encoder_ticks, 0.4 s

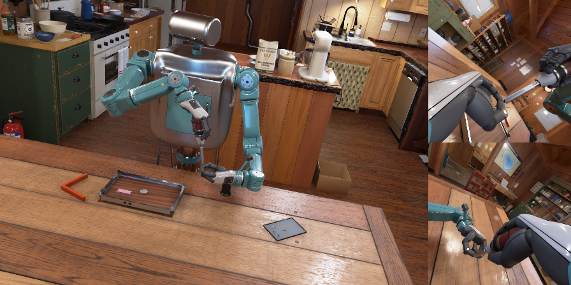R joints 76 8 -63 112 48 -83 42, 421 111 319, 7 16 -99, 65 74 16, 25, tips 16 25 124, 24 66 125, 6 66 124. L joints 13 14 4 86 108 -78 7, 429 128 194, -35 -93 13, -94 35 2, 0, tips 18 -39 106, 19 -51 108, 7 -45 63. Torso joints 319. Base. Camera 1669 293 911, -89 -9 -44, -16 98 12
2910,2135,1335,3318,2593,1104,2521,25,16,25,124,24,66,125,6,66,124,2191,2208,2090,3027,3282,1164,2129,0,18,-39,106,19,-51,108,7,-45,63,319,0,0,2048

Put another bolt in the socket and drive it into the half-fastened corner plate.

2912,2135,1337,3319,2595,1102,2522,11,19,58,111,22,52,120,6,53,119,2069,2186,2101,3158,3292,1364,2071,0,19,-44,102,20,-48,105,7,-45,63,319,0,0,2048
